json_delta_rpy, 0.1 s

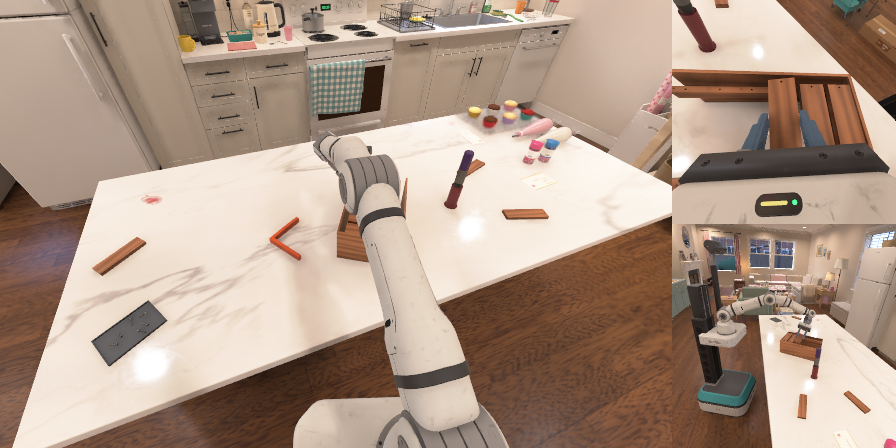R 707 3 135, -29 -66 -70, -96 23 18, 42. Base. Head -2 45. Camera 6 148 730, 71 -2 -70, -3 -100 0

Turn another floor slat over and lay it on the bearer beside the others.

{"arm": {"position": {"x": 0.0, "y": -0.1, "z": -3.0}, "grip": 0.30}}
